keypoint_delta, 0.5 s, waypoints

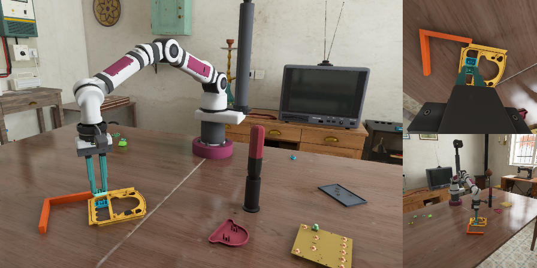R -261 350 634, 0 100 2, 88 -1 47, 16. Camera 416, 1 30 95, 100 -2 0

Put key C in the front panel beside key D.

R506521491505501503499501493
